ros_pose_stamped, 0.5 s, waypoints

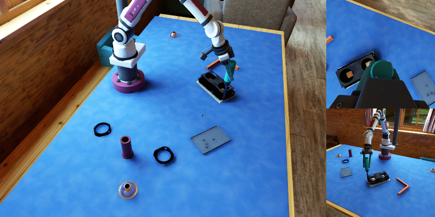R 504 21 160, 41 13 -90, 30 -95 0, 33. Camera 486 -901 814, -22 67 -71, 95 31 0
pose: {position: {x: 0.5041, y: 0.0209, z: 0.1597}, orientation: {x: -0.964, y: -0.148, z: -0.219, w: 0.035}}
gripper: {position: 0.0335}

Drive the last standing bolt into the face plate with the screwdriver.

pose: {position: {x: 0.5042, y: 0.0211, z: 0.1575}, orientation: {x: -0.964, y: -0.147, z: -0.219, w: 0.035}}
gripper: {position: 0.0000}
